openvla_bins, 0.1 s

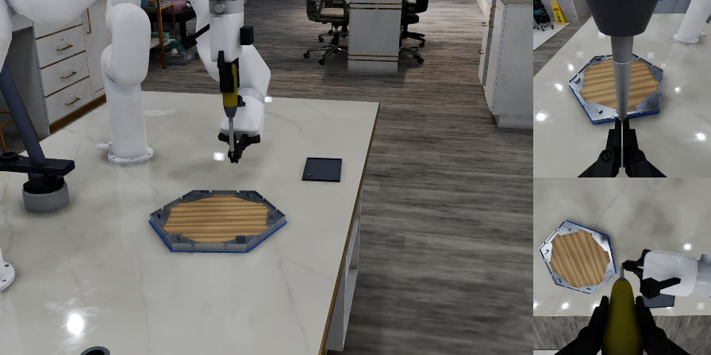R -84 -223 1396, 2 92 39, 23 -39 89, 34. L -75 -63 1493, -19 81 -56, -97 -7 22, 2. Camera 620, -2 -92 -39

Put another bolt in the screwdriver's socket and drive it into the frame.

128 129 129 128 128 128 1 128 128 128 128 128 128 0
